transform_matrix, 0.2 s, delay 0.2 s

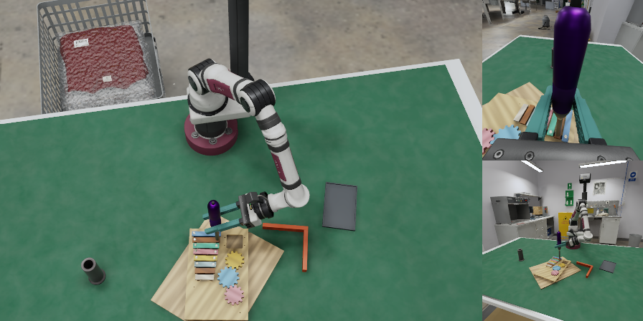R 382 -50 156, 1 -94 -35, -100 -1 0, 30. Camera 978 -49 1504, -50 7 -87, 16 99 -1
matrix: 0.001 -1.000 0.008 0.382 -0.354 -0.008 -0.935 -0.050 0.935 -0.002 -0.354 0.156; gripper: 0.030

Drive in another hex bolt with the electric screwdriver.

matrix: 0.002 -1.000 0.008 0.382 -0.353 -0.008 -0.935 -0.050 0.936 -0.001 -0.353 0.156; gripper: 0.000
